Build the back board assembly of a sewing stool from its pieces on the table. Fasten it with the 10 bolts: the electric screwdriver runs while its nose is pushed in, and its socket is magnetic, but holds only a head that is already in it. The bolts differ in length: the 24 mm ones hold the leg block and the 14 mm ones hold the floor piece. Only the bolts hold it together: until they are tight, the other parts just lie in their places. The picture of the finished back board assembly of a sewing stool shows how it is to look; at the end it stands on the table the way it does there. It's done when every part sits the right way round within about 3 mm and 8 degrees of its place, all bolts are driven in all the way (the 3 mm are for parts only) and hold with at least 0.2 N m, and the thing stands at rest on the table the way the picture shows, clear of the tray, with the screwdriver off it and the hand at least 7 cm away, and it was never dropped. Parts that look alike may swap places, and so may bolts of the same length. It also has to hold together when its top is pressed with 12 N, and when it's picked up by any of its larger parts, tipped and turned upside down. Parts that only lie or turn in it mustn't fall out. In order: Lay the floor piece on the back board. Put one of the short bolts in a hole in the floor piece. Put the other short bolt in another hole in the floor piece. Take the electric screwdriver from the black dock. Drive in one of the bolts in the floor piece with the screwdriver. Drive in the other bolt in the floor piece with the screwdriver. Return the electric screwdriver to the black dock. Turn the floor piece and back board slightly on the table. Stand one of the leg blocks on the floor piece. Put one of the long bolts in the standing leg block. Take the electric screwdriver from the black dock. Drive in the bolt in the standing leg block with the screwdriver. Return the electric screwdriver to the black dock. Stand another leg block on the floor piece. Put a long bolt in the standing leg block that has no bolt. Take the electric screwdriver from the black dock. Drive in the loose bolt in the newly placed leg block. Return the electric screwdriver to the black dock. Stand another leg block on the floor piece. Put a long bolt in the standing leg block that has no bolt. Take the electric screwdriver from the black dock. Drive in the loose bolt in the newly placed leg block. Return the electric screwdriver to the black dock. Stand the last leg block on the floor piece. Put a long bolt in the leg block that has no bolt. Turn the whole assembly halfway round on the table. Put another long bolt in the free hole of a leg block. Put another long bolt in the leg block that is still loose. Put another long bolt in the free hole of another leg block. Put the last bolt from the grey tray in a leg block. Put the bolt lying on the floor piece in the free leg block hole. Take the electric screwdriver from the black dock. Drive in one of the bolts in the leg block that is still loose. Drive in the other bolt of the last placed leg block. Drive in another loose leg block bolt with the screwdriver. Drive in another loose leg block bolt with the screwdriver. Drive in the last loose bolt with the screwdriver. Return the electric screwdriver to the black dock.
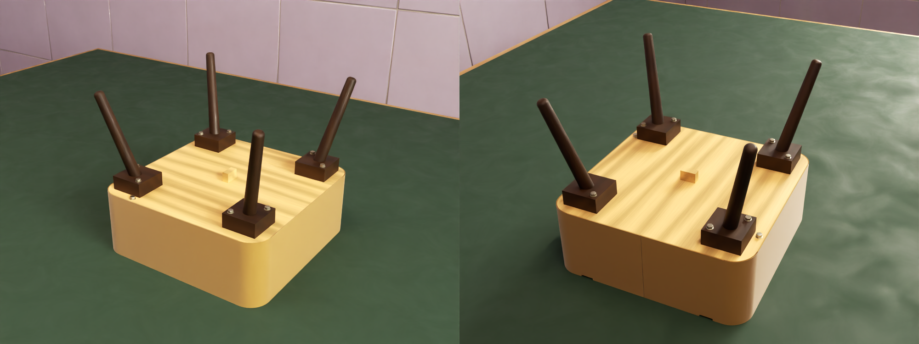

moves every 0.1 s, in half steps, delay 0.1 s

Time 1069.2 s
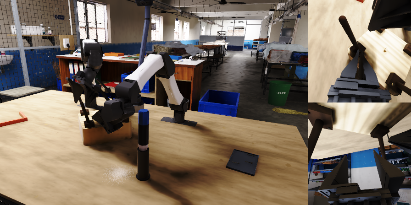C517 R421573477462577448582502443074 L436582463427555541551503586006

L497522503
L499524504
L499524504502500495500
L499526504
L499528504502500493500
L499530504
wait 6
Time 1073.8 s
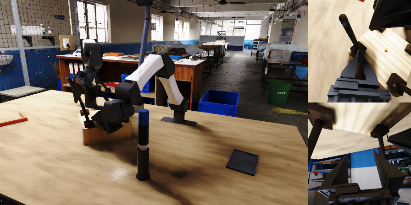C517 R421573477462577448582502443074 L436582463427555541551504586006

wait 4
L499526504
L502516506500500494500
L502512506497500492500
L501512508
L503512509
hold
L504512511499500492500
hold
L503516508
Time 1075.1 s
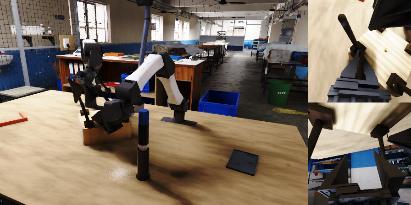C517 R421573477462577448582502443074 L436583463427555541551504586006

L501522502499500492500
L500524500
L501522497
hold
L501522497
L501522496
L499522498499500492500
hold
hold
hold
L501522496
hold
hold
L501522496
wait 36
L498522494
L499522492
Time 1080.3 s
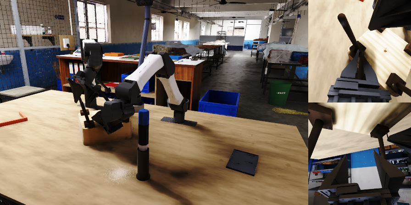C517 R421573477462577448582502443074 L436583463427555541551503586006

L504522486498498494500
L505518490
L508514497
L508512499
L507510502
L504510505
L501510508499500496500
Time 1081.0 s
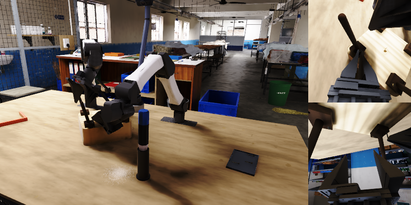C517 R421573477462577448582502443074 L436582463427555541551503586006

L499512504
L496516499498500494500
L495518498
L495520498
L497522492499498492500
L502522487
L505520483
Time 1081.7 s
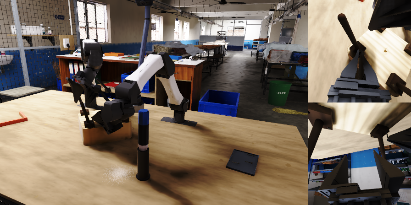C517 R421573477462577448582502443074 L436583463427555541551503586006

L504520488498498494500
L507516491
L510512499
L511510502499498496500
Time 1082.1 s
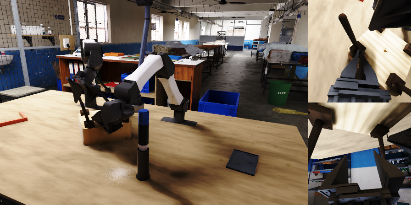C517 R421573477462577448582502443074 L436583463427555542551502586006

L508510506
L503508508499500496500
L501508508
L499510504
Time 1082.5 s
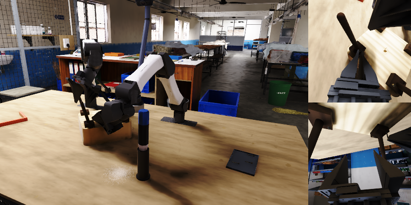C517 R421573477462577448582502443074 L436583463427554542551503586006

L496514499
L494514496498500494500
L497514492498498494500
L500514489
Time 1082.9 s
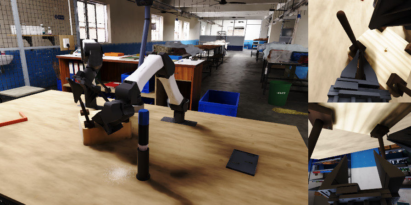C517 R421573477462577448582502443074 L436584463428555541551503586006

L504514486
L503510490
L505502496
L506500498
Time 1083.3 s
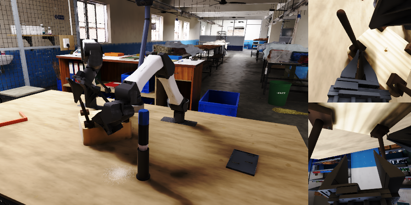C517 R421573477462577448582502443074 L436584463428555541551502586006

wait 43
L505506496
L505518496500498494500
L503526497
L503532497501498491500
L503534497
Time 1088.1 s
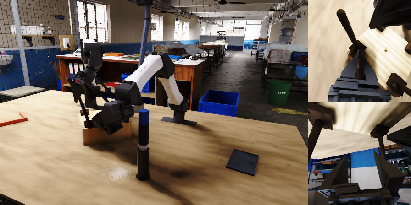C517 R421573477462577448582502443074 L436584463428555541551502586006

L501532497
L501528497500498494500
L501524497501500496500
hold
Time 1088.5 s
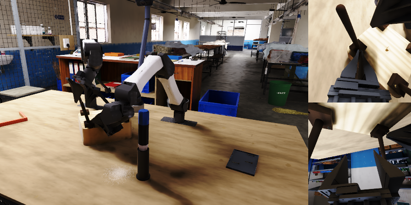C517 R421573477462577448582502443074 L436585463428556541551502586006

hold
L499516498499500496514
L499516498499500498505
L501516497
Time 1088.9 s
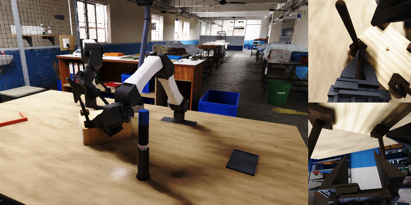C517 R421573477462577448582502443074 L436586463428556542551502586019

hold
L501516502
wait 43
L503510497
L507500491499498498500
L509488488498498501500
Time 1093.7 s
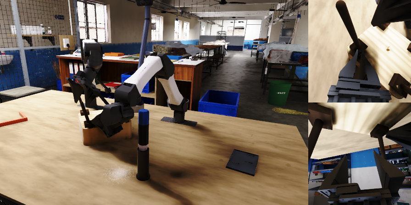C517 R421573477462577448582502443074 L436586463428556541551502586011

L512474485497500503500
L519462483494500502500
L526454478492498501505
L541450471487496498500
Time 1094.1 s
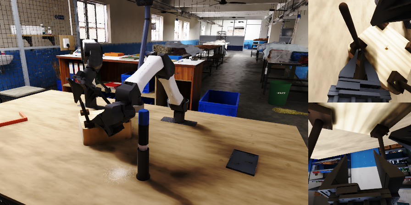C517 R421573477462577448582502443074 L439583461428556541551502586011

L555444464478494497500
L571442462472492493500
L583448464469490490500
L590454460466488487500
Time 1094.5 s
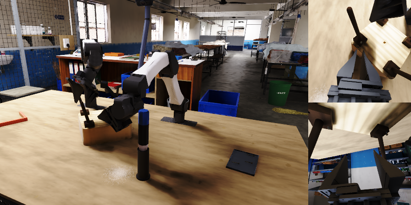C517 R421573477462577448582502443074 L449577455429563532547509588016

L592460455466488487500
L596486449471490485500
L600514441477492483500
L599524439479492482500
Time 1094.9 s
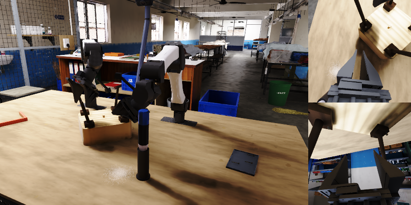C517 R421573477462577448582502443074 L464572447433572515542521588016

L596522443481494483500
L598524446484494484500
L600528448485496482500
L607532449487496481500
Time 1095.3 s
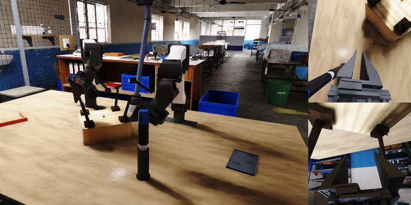C517 R421573477462577448582502443074 L481576437440580503541528587016

L613530454488496479500
L614528464489496481500
L611524471491496482500
L611522478493496481500
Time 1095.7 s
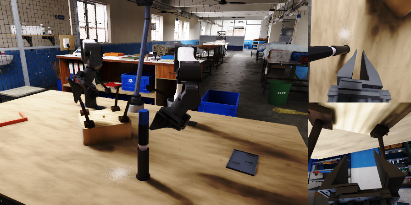C517 R421573477462577448582502443074 L501581429450586494542530586016

L613522479495498479500
L618524486495498479500
L620524491497498480500
L621524500500498481500
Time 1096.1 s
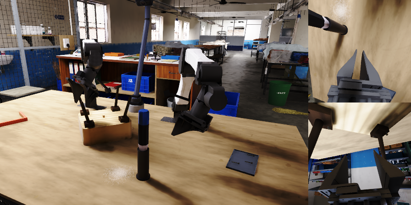C517 R421573477462577448582502443074 L524585425462592488544529585016

L622522503499500479500
L618520511500500481500
L612516518502500482500
L612516522504500482500
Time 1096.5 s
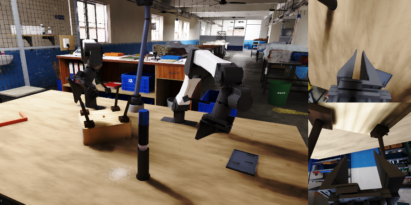C517 R421573477462577448582502443074 L543587426472595487546525585016

L613516526504502482500
L617522524507502483500
L616530521507500485500
L610538516507500485500
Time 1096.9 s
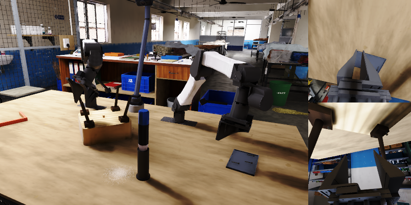C517 R421573477462577448582502443074 L566590430485598489549517586016

L607542515507500485500
L603544516509500484500
L606548518510500486500
L603550521510500486500
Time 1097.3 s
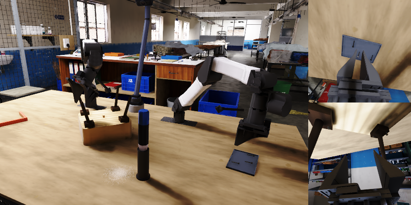C517 R421573477462577448582502443074 L583596433493599492550510586016

L597550521508500487500
L573546521507502491500
L549542519507502495500
L530528513505500496500
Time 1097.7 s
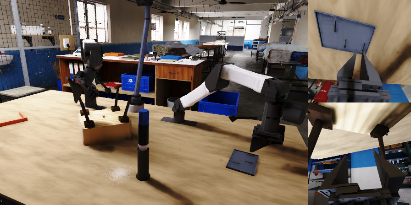C517 R421573477462577448582502443074 L600604436501600497550502586016

L519508506501500496500
L511500502499500496500
hold
hold
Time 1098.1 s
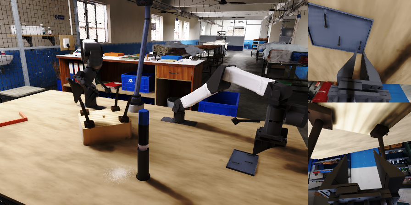C517 R421573477462577448582502443074 L603607437503600498550500586016

hold
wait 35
L505498502499500498496
L502500499
L497502499498500501500
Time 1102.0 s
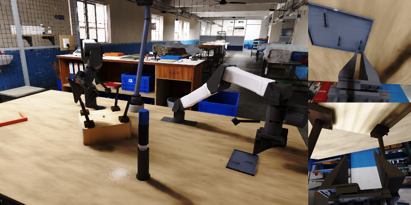C517 R421573477462577448582502443074 L603607437503600498550500586012

L497504499
L495506498
L497506499
L497508497
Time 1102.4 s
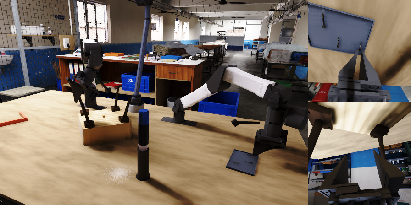C517 R421573477462577448582502443074 L602609437502600498551501586012

L494506496501500502500
L494508496
L494508494
L492508490
L492508490
L494510489
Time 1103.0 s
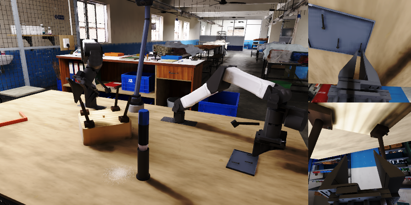C517 R421573477462577448582502443074 L601610437502600499551500586012

L495514493501498502500
L498512494
L504502499497498499500
L508496499
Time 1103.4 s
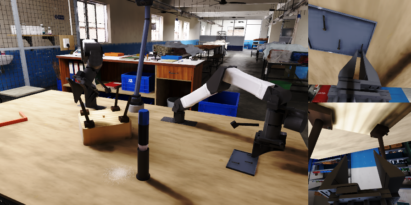C517 R421573477462577448582502443074 L602610436502600499550500586012

L504498501497500499500
L505500502
hold
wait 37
L505500502497500499488
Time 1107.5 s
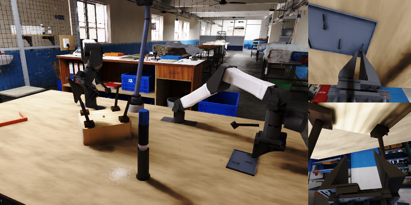C517 R421573477462577448582502443074 L602610436502600498550501587012

hold
hold
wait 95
R497500503501498502500 L503500501500500500500
R496494508502494499500 L501500502501500502500
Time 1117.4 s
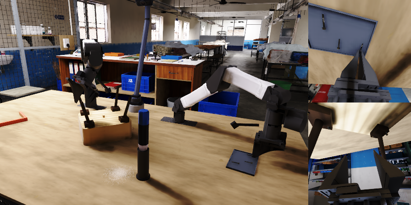C517 R421573477462577448582502443074 L602610436502600498550501587006

R500486511503486497500 L497482499500502500500
R507478514504476494500 L493458492499504496500
R511474513504468492500 L486444484497510491500
R515476512504462492500 L468442471495518485500
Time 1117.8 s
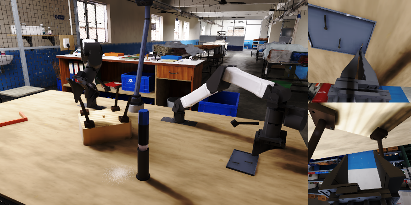C517 R422572478467579448586503450074 L601608436502600498551500586006

R521486512504458492500 L449440459493524479500
R527496512502456493500 L436436451491528475500
R531502510502456493500 L428438451490530472500
R531504508500458494500 L422440453487532470500
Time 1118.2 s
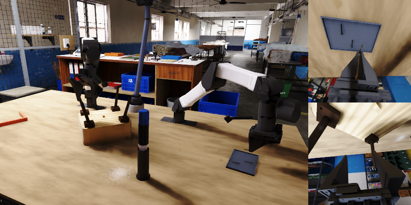C517 R426571480485582445597501474074 L593600430512599495561497579006

R531502508498458494500 L418444459487532470500
R529502509496458495500 L415444462486532471500
R531500508494456496500 L410442466486532471500
R532502508492454496500 L405438470484532472500
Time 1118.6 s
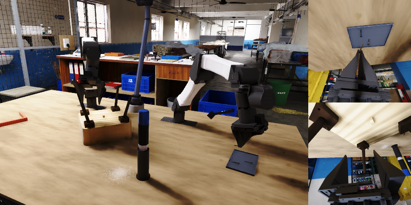C517 R432573481502583444600498501074 L578591421527595483574490566006

R534508505490454497500 L402436475482532473500
R539518501490454497500 L401436484481530475500
R542534498490458497500 L400436493479530476500
R540546499492462496500 L400438499477528478500
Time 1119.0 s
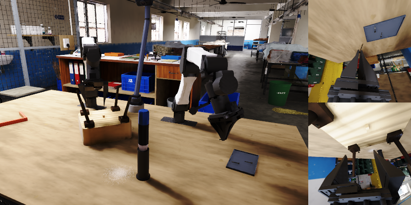C517 R438577482521580444595497532074 L557580415537586466585483550006

R534546499495470498500 L401442508478526480500
R527536497497476499500 L403446513479522482500
R518526498497484499500 L402452524478520485500
L401454533478520486500
